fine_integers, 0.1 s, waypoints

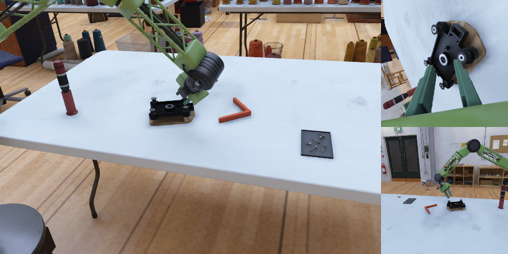R 920 -82 98, -22 70 -67, 46 -54 -71, 33. Base. Camera 751 -1187 653, 15 84 -52, 98 -21 -7
91974,-8185,9785,-22144,-6641,178,3255,0,0,0

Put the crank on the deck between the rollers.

91801,-8229,10233,-20350,-10879,-684,3255,12,-9,-3
